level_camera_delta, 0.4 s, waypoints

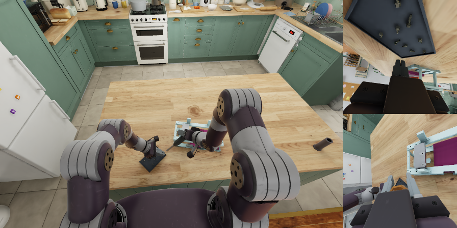R 64 688 441, -47 64 61, 83 55 6, 35. L -59 854 398, 65 76 5, -9 1 100, 2. Base. Camera 895, 0 76 64, 100 0 0

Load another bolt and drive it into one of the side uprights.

R494508497499500501490 L500500500500500500498 B500500500
